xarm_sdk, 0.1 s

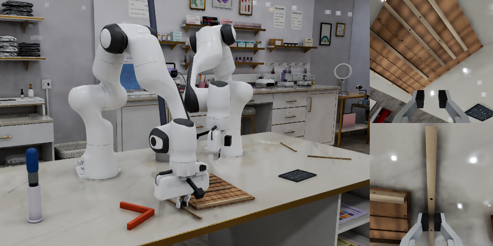R 560 -263 20, -1 0 -100, 2 -100 0, 8. L 455 -37 131, 0 0 -100, -64 77 0, 22. Camera 1574 -923 509, -82 54 -17, 55 84 1
right.set_servo_cartesian([560.1, -263.1, 19.6, -180.0, 0.7, 1.3])
right.set_gripper_position(85)
left.set_servo_cartesian([455.4, -36.6, 131.1, -179.9, 0.0, -140.1])
left.set_gripper_position(233)

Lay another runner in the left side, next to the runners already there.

right.set_servo_cartesian([560.8, -262.2, 38.8, -179.3, 1.1, 2.1])
right.set_gripper_position(3)
left.set_servo_cartesian([456.6, -37.4, 131.6, -179.9, 0.0, -140.6])
